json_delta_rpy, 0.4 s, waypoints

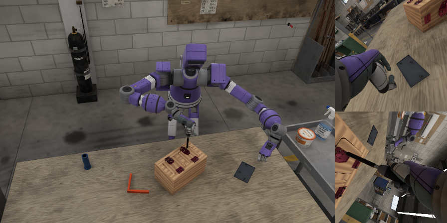R 561 -29 323, 95 4 -32, -6 100 -6, 0, tips 65 96 78, 21 30 72, 6 27 61, -11 24 56. L 556 443 131, -1 0 -100, -76 65 1, 7, tips 17 -31 107, 18 -63 107, 7 -43 74, -10 -40 66. Base. Camera 1593 -203 1386, -76 3 -64, 1 100 3

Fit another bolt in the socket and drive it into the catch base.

{"right": {"position": {"x": 0.0, "y": -2.0, "z": -8.0}, "rotation": {"roll": 0.0, "pitch": 0.3, "yaw": 0.0}, "thumb": {"thumb_x": -0.8, "thumb_y": -0.8, "thumb_z": 1.7}, "index": {"index_x": 0.3, "index_y": 0.0, "index_z": -5.2}, "middle": {"middle_x": -0.7, "middle_y": 3.5, "middle_z": -2.3}, "ring": {"ring_x": 0.0, "ring_y": 2.7, "ring_z": -5.8}}, "left": {"position": {"x": -0.8, "y": 0.3, "z": -0.1}, "rotation": {"roll": -0.3, "pitch": 0.2, "yaw": 0.1}, "grip": 0.06, "thumb": {"thumb_x": 0.1, "thumb_y": 0.2, "thumb_z": 0.7}, "index": {"index_x": 0.6, "index_y": 0.1, "index_z": -0.1}, "middle": {"middle_x": 0.0, "middle_y": -0.1, "middle_z": -0.7}, "ring": {"ring_x": 0.0, "ring_y": 0.0, "ring_z": 0.1}}, "base": {"forward": -0.1, "left": -0.7, "turn_left": 0.0}}
